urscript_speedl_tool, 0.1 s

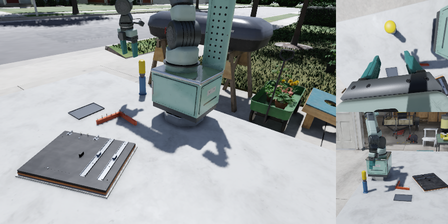R -189 270 1111, 5 99 12, 79 4 -61, 66. Camera 527, 1 48 88, 100 -3 0

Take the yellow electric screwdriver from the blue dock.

speedl(in_tool([0.188, 0.004, 0.079, -0.20, 0.07, 0.67]), a=5)
rq_move(75)
